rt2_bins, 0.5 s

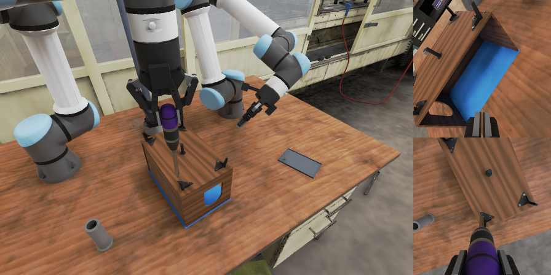R 496 -71 1155, 0 1 -100, 35 94 1, 34. L 383 232 953, -6 -77 -64, -60 54 -59, 2. Camera 861 -183 1394, -67 38 -64, 50 87 -2

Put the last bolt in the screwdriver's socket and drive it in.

0 128 128 116 128 128 128 184 139 143 119 147 78 74 237
